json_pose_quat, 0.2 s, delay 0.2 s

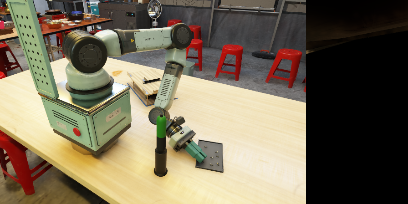R 115 -422 21, -20 -92 -35, 98 -21 0, 6. Camera -430 -567 579, 72 46 -51, 54 -84 -1
{"arm": {"position": [0.115, -0.422, 0.021], "rotation": [0.358, 0.638, 0.516, -0.445], "gripper": 0.006}}

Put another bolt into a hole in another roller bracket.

{"arm": {"position": [0.116, -0.422, 0.032], "gripper": 0.000}}
